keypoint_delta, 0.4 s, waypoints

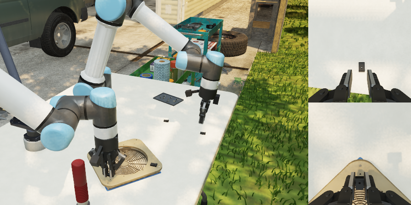R -148 656 809, 0 100 0, -96 0 29, 15. L 223 646 1173, -11 99 -2, 29 5 95, 26. Camera 732, 0 44 90, 100 -1 0

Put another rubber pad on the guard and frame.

R499501500487501504515501495 L495527498525499504528504503
